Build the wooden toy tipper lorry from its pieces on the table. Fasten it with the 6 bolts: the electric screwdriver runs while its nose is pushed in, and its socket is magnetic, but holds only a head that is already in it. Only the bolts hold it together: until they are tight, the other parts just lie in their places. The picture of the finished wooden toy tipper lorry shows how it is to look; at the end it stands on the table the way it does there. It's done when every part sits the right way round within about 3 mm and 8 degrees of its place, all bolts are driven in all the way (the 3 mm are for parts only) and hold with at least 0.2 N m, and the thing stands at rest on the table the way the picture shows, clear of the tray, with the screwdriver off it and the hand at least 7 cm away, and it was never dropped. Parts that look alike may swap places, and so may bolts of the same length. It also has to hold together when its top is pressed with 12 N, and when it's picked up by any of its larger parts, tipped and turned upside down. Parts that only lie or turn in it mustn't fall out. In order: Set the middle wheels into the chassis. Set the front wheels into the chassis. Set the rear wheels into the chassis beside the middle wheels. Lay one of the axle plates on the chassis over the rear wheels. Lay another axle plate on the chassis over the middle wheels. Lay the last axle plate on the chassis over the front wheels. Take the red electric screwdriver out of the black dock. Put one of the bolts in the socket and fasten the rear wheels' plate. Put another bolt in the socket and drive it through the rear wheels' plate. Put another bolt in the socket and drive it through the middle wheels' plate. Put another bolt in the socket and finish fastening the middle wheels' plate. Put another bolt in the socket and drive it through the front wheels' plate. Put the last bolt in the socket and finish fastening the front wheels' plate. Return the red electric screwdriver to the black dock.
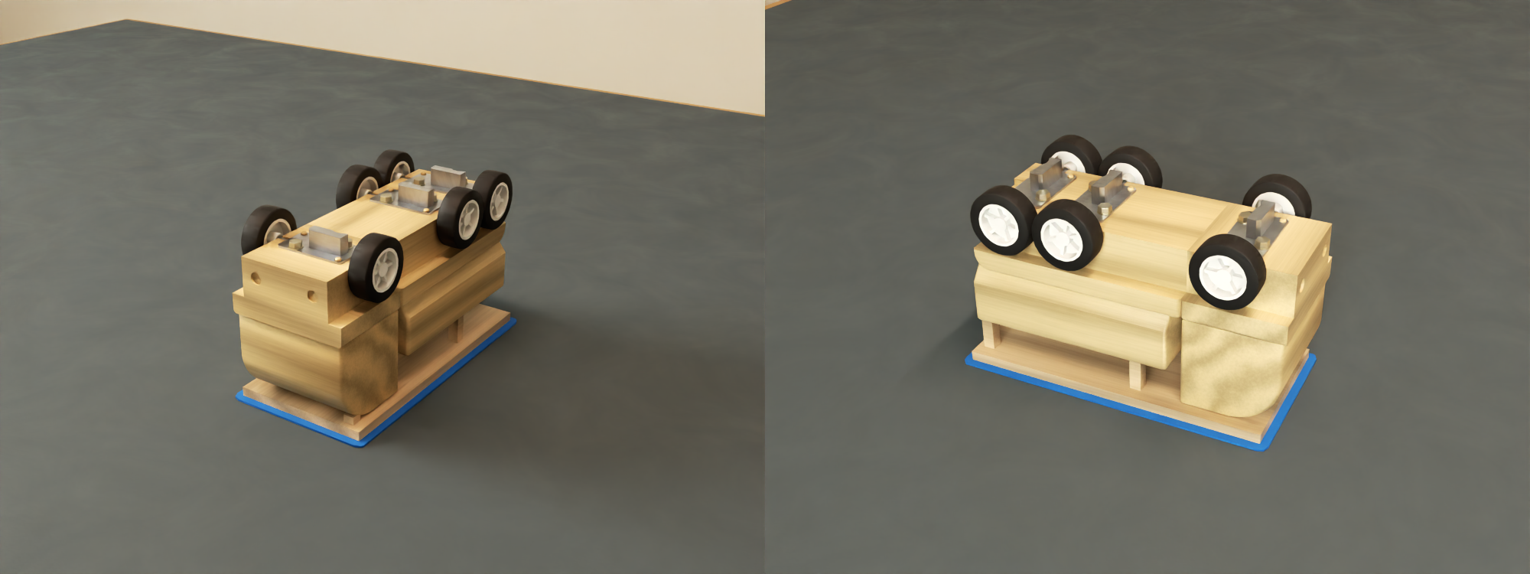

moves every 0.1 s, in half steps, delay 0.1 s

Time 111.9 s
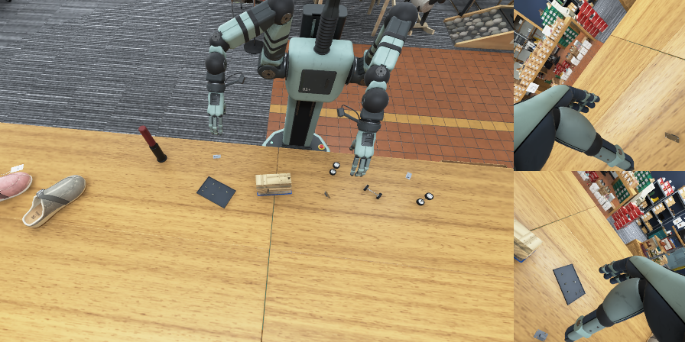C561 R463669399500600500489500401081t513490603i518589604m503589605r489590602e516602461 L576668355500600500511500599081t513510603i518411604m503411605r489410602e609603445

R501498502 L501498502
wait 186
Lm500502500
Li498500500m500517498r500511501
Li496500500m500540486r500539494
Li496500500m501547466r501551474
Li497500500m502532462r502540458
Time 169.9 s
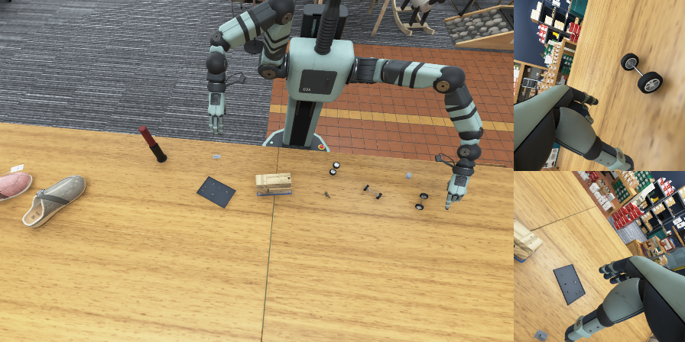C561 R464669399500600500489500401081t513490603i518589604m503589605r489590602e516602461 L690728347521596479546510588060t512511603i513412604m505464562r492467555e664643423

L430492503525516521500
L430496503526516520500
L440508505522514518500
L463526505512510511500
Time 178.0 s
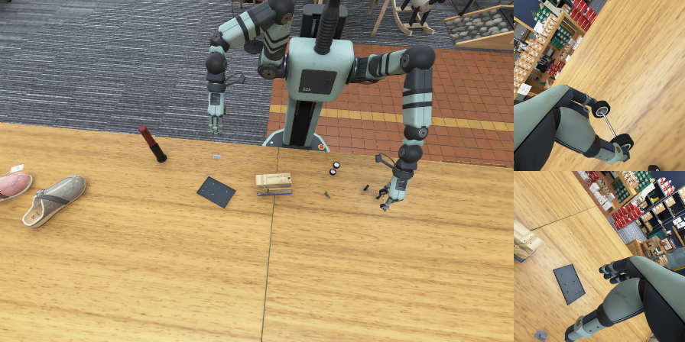C561 R463669399500600500489500401081t513490603i518589604m503589605r489590602e516602461 L616711339501600500516500599047t513501605i513420607m505463553r492464547e621620420

L414478490500478500500
L423478491498480501500
L437484495500484500500
L449488495500488500500
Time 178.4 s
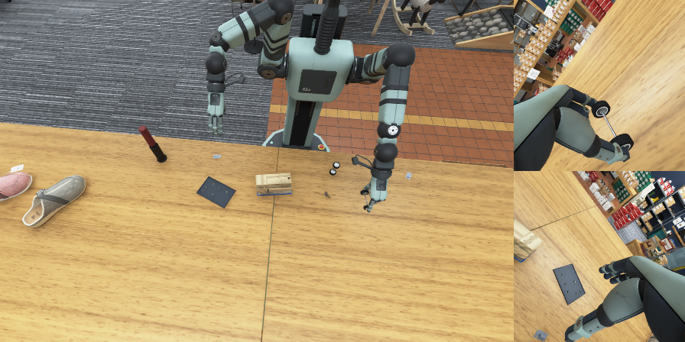C561 R463669399500600500489500401081t513490603i518589604m503589605r489590602e516602461 L597706336500600500500500600047t513501605i513420607m505463553r492464547e607619421

L470492498
L490496500
hold
hold
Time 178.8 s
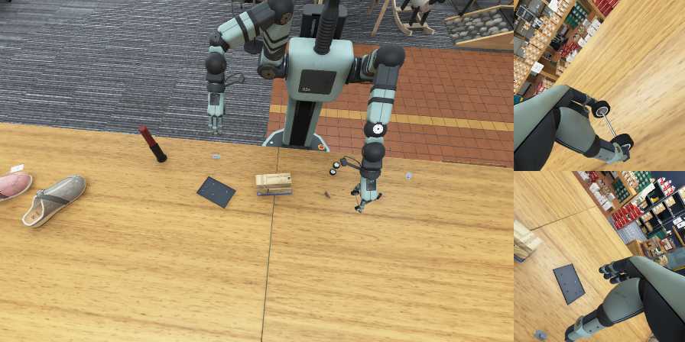C561 R463669399500600500489500401081t513490603i518589604m503589605r489590602e516602461 L590705335500600500494500600047t513501605i513420607m505463553r492464547e601620421

hold
hold
hold
B499498500
B497491500
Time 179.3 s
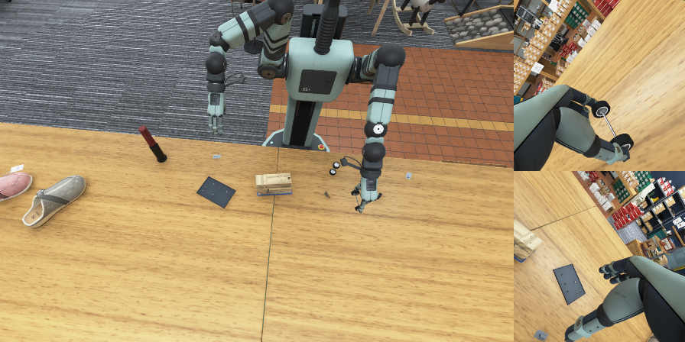C561 R463669399500600500489500401081t513490603i518589604m503589605r489590602e516602461 L590705335500600500495500600047t513501605i513420607m505463553r492464547e601620421

B494480500
B491469500
B488459500
B485450500
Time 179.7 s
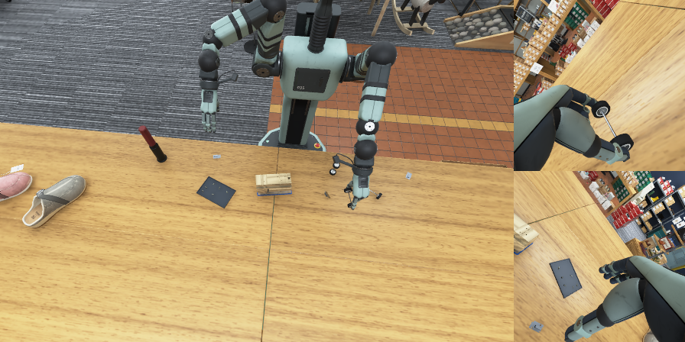C561 R454669403500600500489500401081t513490603i518589604m503589605r489590602e508601464 L581705339500600500495500600047t513501605i513420607m505463553r492464547e594620424

B483444500
B482440500
B481438499
B481437499
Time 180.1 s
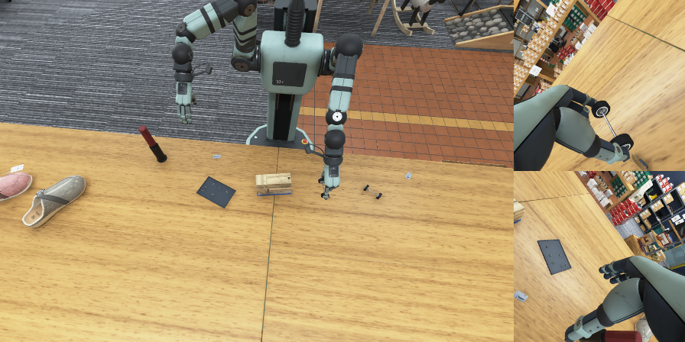C561 R430669413500600500489500401081t513490603i518589604m503589605r489590602e486602474 L557705349500600500495500600047t513501605i513420607m505463553r492464547e572620434

B482439500
B483444500
B485450500
B488457500
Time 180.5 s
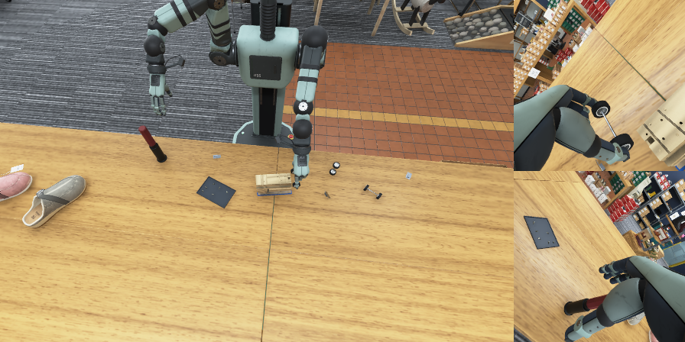C561 R405669424500600500488500401081t513490603i518589604m503589605r489590602e461602485 L531705360501600500495500600047t513501605i513420607m505463553r492464547e546620445

B490466500
B493477500
B496489500
hold
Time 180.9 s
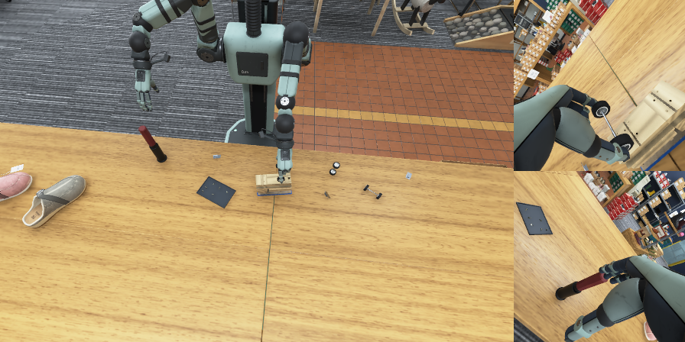C561 R392669429500600500488500401081t513490603i518589604m503589605r489590602e446602491 L519705365501600500495500600047t513501605i513420607m505463553r492464547e532620451

Li500514501
hold
hold
Lt501483501
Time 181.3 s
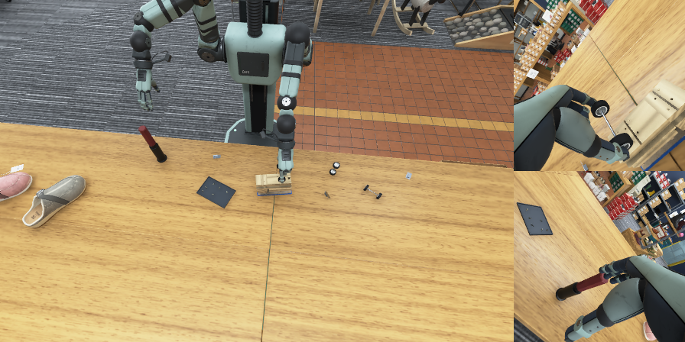C561 R393669429500600500489500401081t513490603i518589604m503589605r489590602e445602491 L520705365500600500495500600046t513501605i513422607m505463553r492464547e531620451

hold
hold
hold
hold
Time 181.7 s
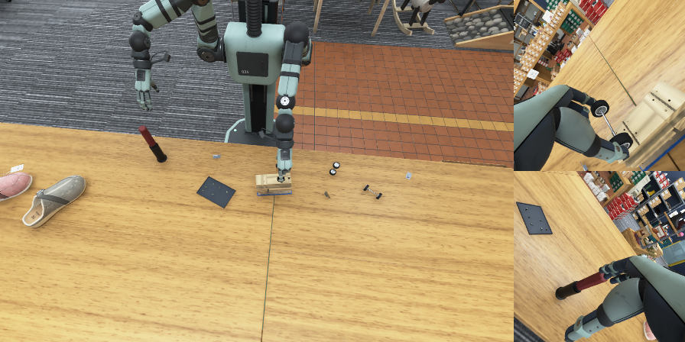C561 R393669429500600500488500401081t513490603i518589604m503589605r489590602e445602491 L519705365500600500495500600045t513500605i513422606m505463553r492464547e531620451

hold
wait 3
L500508503
L498526504
L498538504500498500500
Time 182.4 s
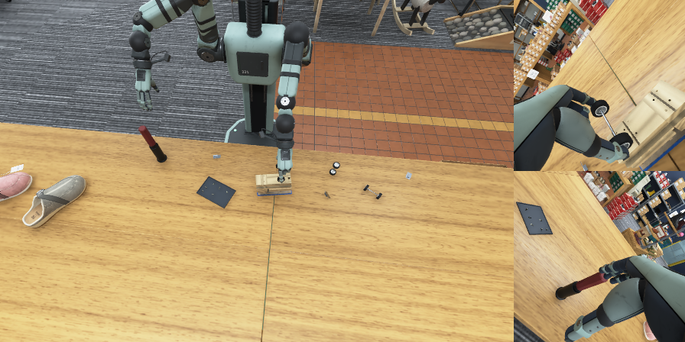C561 R393669429500600500488500401081t513490603i518589604m503589605r489590602e445602491 L519706366500600500495500600045t513500605i513422606m505463553r492464547e531620451

L500540503
L501530502
L501514502
hold
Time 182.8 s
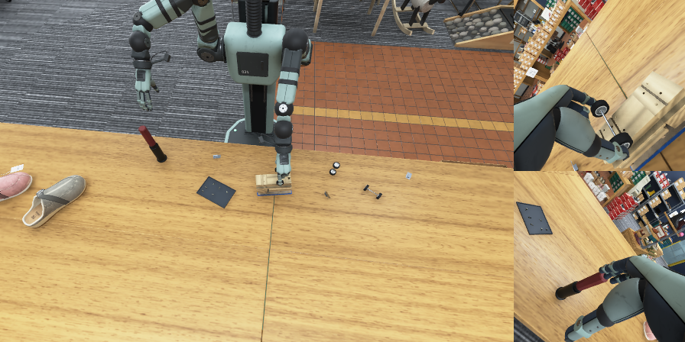C561 R393669429500600500488500401081t513490603i518589604m503589605r489590602e445602491 L519714366500600500494500600045t513500605i513422606m505463553r492464547e530624448

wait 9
Lt500484501
hold
hold
hold
hold
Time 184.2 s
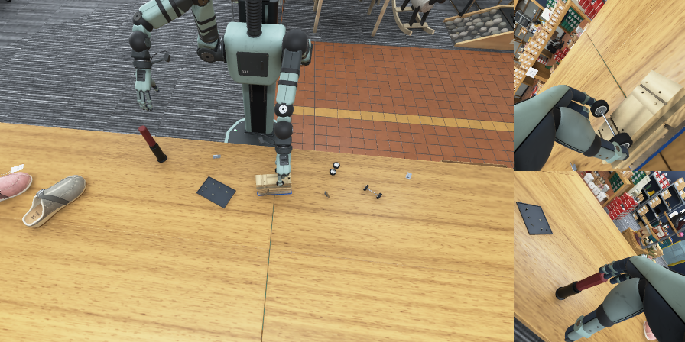C561 R393669429500600500488500401081t513490603i518589604m503589605r489590602e445602491 L519714366500600500494500600045t512500605i513422606m505463553r492464547e530624448

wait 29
L501502502t501484501
L504510502503500500500
L505516503
L505520503
L504516502
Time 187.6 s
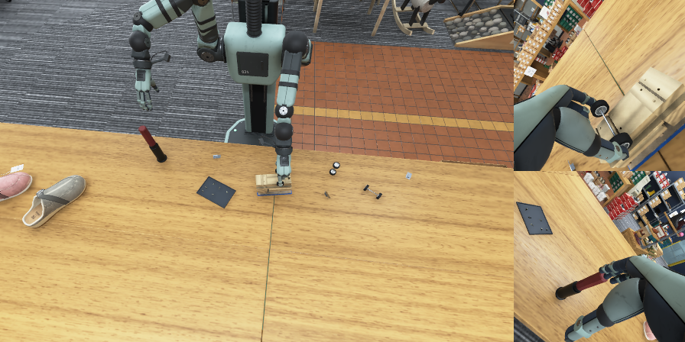C561 R393669429500600500488500401081t513490603i518589604m503589605r489590602e445602491 L519716366500600501494499600045t512500605i513422606m505463553r492464547e530625447

L501508502
hold
hold
L501498502
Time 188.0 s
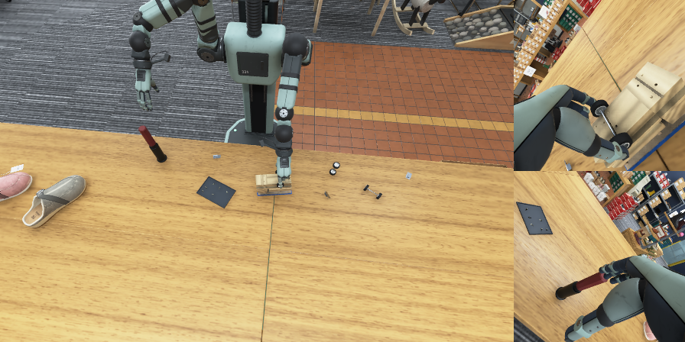C561 R393669429500600500488500401081t513490603i518589604m503589605r489590602e445602491 L520718366500600501494499600045t512500605i513422606m505463553r492464547e530626446

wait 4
Li500513502
hold
Lt501485501i500515502
Li501515502
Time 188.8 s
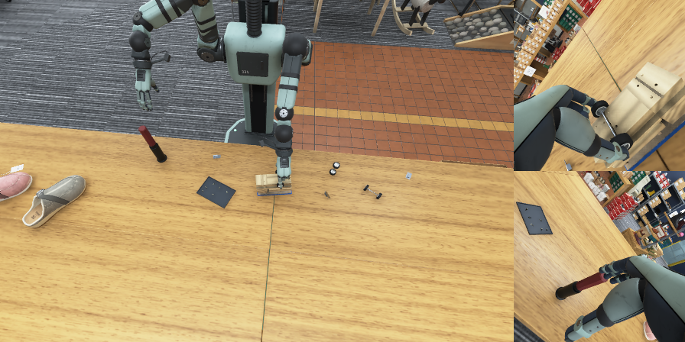C561 R393669429500600500488500401081t513490603i518589604m503589605r489590602e445602491 L520718366500600501494499600047t512501605i512420606m505463553r492464547e530626446

hold
hold
Lt501483501
hold
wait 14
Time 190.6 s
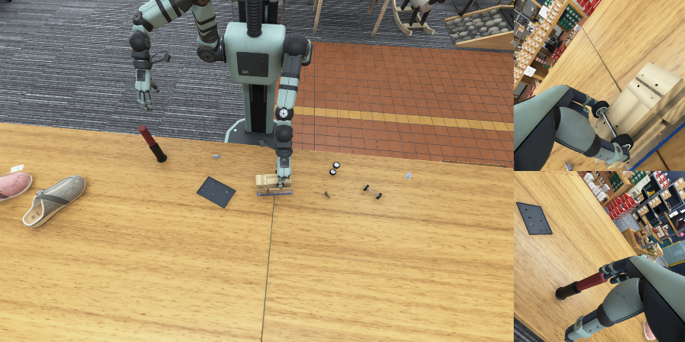C561 R393669429500600500488500401081t513490603i518589604m503589605r489590602e445602491 L520718366500600501494499600048t512502605i513420607m505463553r492464547e530626446

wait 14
Lt502483501
hold
hold
Lt501483501
hold
hold
L501496502497502500500t500483501
hold
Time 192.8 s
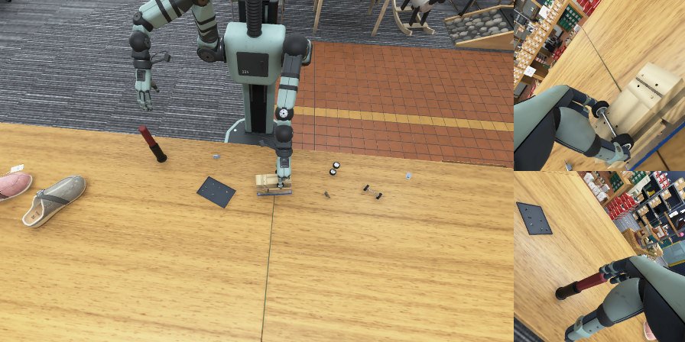C561 R393669429500600500488500401081t513490603i518589604m503589605r489590602e445602491 L520718366500600501494499600048t513502605i513420607m505463553r492464547e530626446

L503498503500500500500
hold
L501498502i500513501
hold
hold
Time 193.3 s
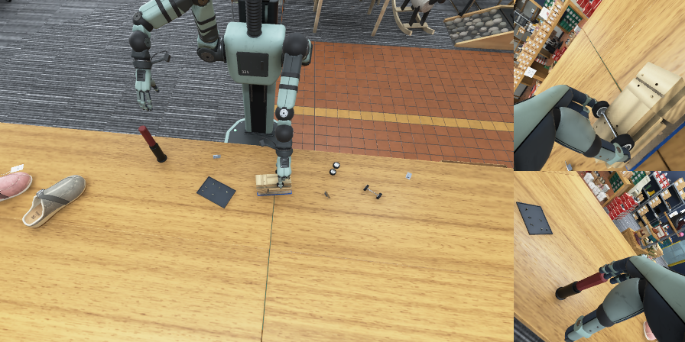C561 R393669429500600500488500401081t513490603i518589604m503589605r489590602e445602491 L520718366500600501494500600048t513502605i513421607m505463553r492464547e530626446

hold
hold
hold
hold
hold
Lt500481501
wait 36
L501498502498500501500
L501498502497500500500i500512501
hold
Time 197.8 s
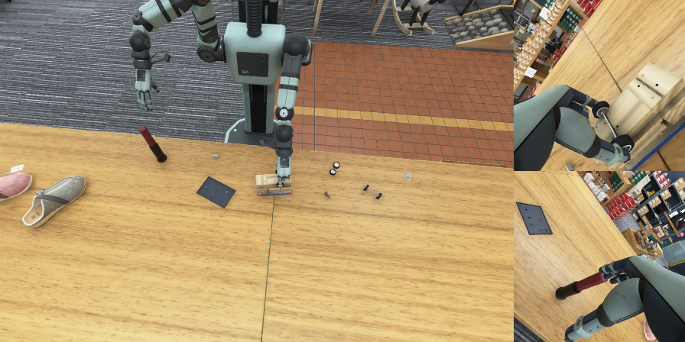C561 R393669429500600500488500401081t513490603i518589604m503589605r489590602e445602491 L520718366500600500494500600048t513503605i513421607m505463553r492464547e530626446

Lt501481501
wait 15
Lt501480501
hold
hold
hold
hold
hold
hold
hold
hold
hold
hold
hold
Li500511501
hold
hold
hold
hold
hold
hold
hold
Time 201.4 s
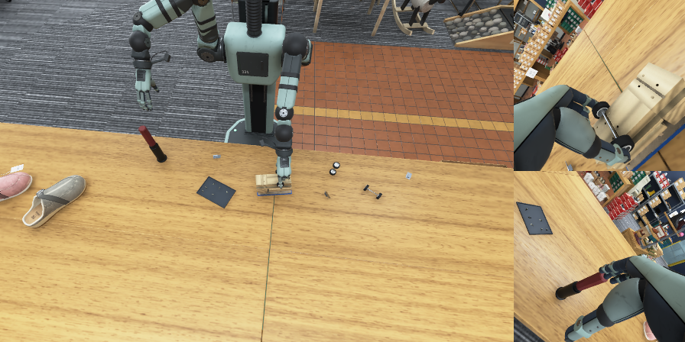C561 R393669429500600500488500401081t513490603i518589604m503589605r489590602e445602491 L520718366501600499494501600049t513503605i513421607m505463553r492464547e530626446

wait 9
L501498502498500501500
L500500500498498501500
L502500499497498500500
hold
L501498502
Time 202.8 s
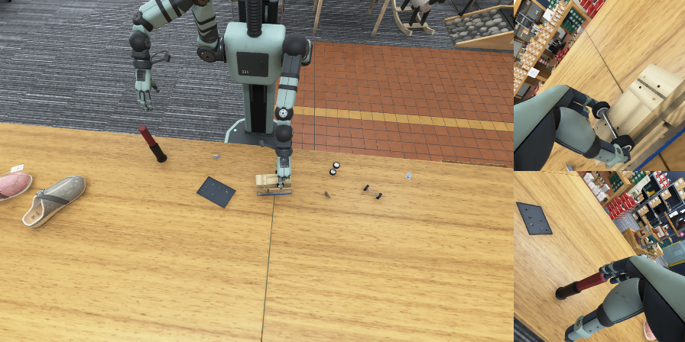C561 R393669429500600500488500401081t513490603i518589604m503589605r489590602e445602491 L520718365501600498494502600049t513503605i513421607m505463553r492464547e530626446

hold
hold
hold
hold
hold
hold
hold
hold
hold
hold
hold
hold
hold
Lt501480501
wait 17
Lt500480501
hold
hold
Lt501480501
hold
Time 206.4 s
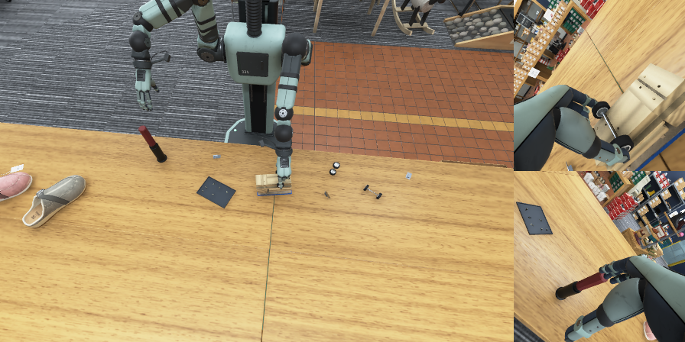C561 R393669429500600500488500401081t513490603i518589604m503589605r489590602e445602491 L520718365501600498494502600048t512502605i513421607m505463553r492464547e530626446

hold
hold
hold
Li500510501
Lt502480501
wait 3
L501500502
L501504504
L501506504
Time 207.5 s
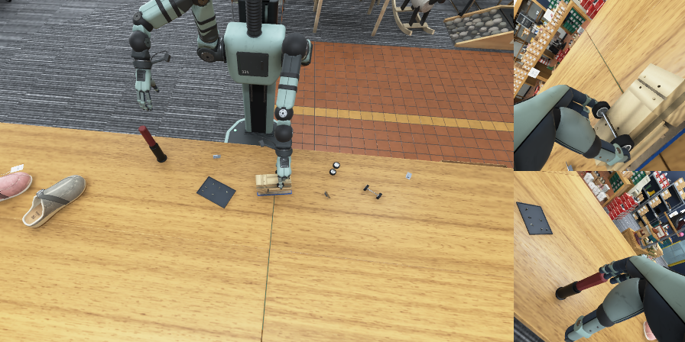C561 R393669429500600500488500401081t513490603i518589604m503589605r489590602e445602491 L520718365501600498494502600049t513502605i513420607m505463553r492464547e530626446

L501508504t501480501
hold
hold
hold
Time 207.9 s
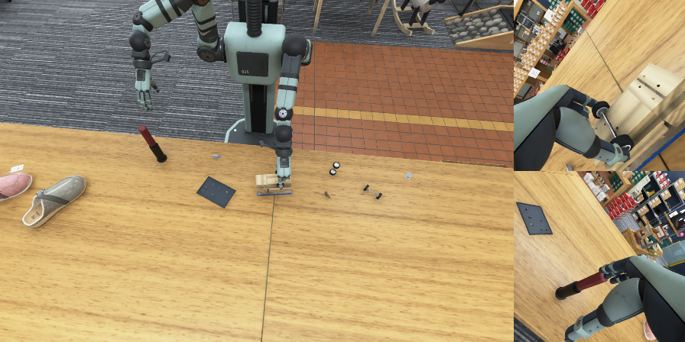C561 R393669429500600500488500401081t513490603i518589604m503589605r489590602e445602491 L520719365501600498493503600048t513502605i513420607m505463553r492464547e530626446

hold
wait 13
Lt500480501
hold
Lt501480501
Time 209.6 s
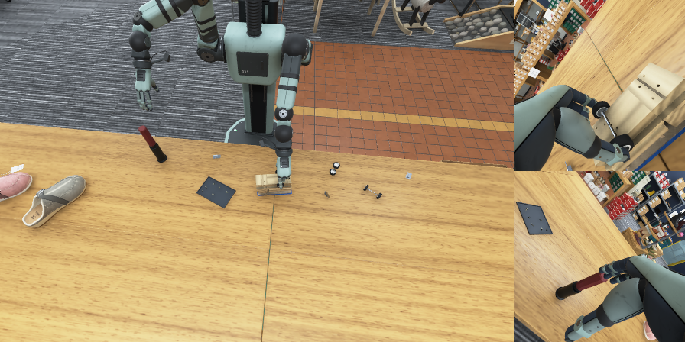C561 R393669429500600500488500401081t513490603i518589604m503589605r489590602e445602491 L520719365500600498493502600048t512502605i513421607m505463553r492464547e530626446

hold
hold
hold
hold
hold
hold
hold
hold
hold
hold
hold
hold
hold
hold
hold
hold
hold
Lt502480501
hold
hold
hold
hold
hold
hold
hold
hold
hold
hold
hold
hold
L501504504
hold
Lt501481501
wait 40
L503506503
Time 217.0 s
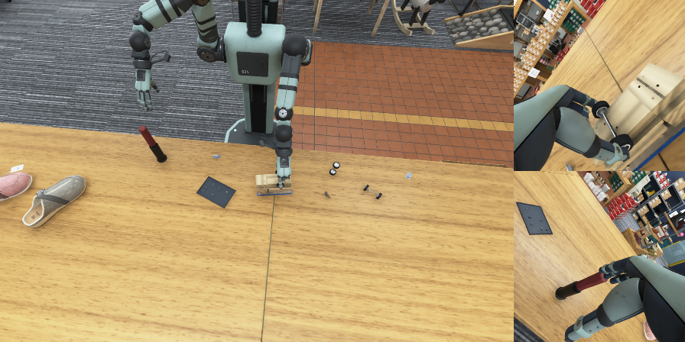C561 R393669429500600500488500401081t513490603i518589604m503589605r489590602e445602491 L520719365501600498494502600047t512501605i513420607m505463553r492464547e530626446

L503510503
L503512503
L501514504
hold
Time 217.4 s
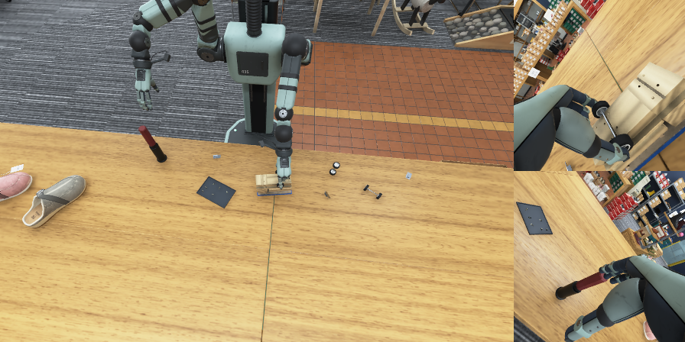C561 R393669429500600500488500401081t513490603i518589604m503589605r489590602e445602491 L520719365500600498494502600047t512501605i513420607m505463553r492464547e530627446

L501514504
hold
hold
hold
hold
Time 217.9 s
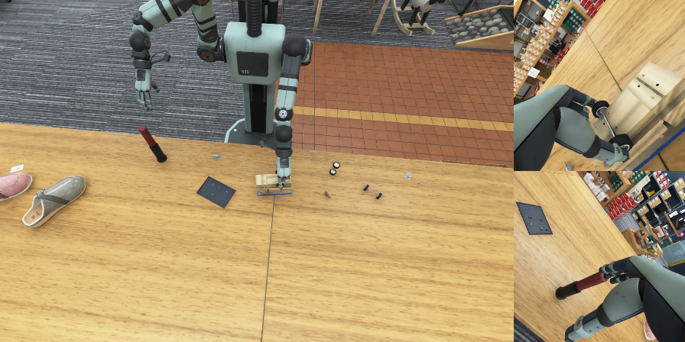C561 R393669429500600500488500401081t513490603i518589604m503589605r489590602e445602491 L520719365500600498493502600048t512501605i513420607m505463553r492464547e530627446

hold
hold
hold
hold
hold
hold
hold
hold
hold
hold
Lt502480501
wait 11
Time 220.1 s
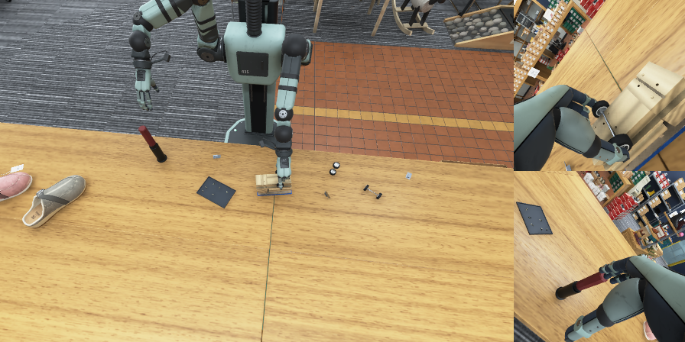C561 R393669429500600500488500401081t513490603i518589604m503589605r489590602e445602491 L520719365500600498493502600048t512501605i513420606m505463553r492464547e530627446

hold
hold
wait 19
L501508504497500500500
hold
